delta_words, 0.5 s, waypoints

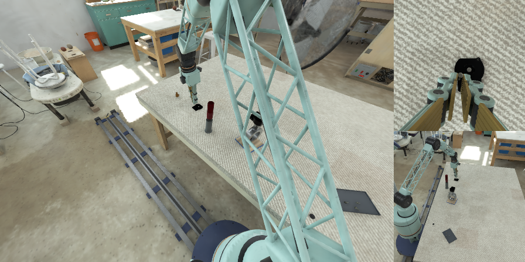R -18 614 803, 12 99 8, 49 1 -87, 8. Base. Head 12 50. Camera 675, 0 77 64, 100 0 0

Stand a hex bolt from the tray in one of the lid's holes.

R left 10 down 15 near 6 tipaway 0 close 2 B500500500
